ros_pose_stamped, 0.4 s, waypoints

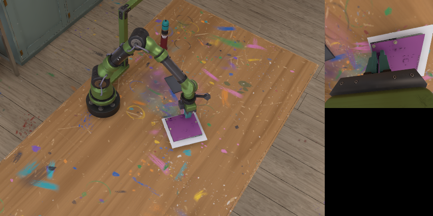R 398 160 68, 5 6 -100, 78 -63 0, 10. Camera 841 -889 1657, -29 51 -81, 83 56 6
pose: {position: {x: 0.3978, y: 0.1596, z: 0.0684}, orientation: {x: -0.902, y: -0.429, z: -0.035, w: 0.018}}
gripper: {position: 0.0100}

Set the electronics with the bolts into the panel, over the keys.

pose: {position: {x: 0.3966, y: 0.1581, z: 0.0629}, orientation: {x: -0.903, y: -0.430, z: -0.024, w: 0.010}}
gripper: {position: 0.0000}
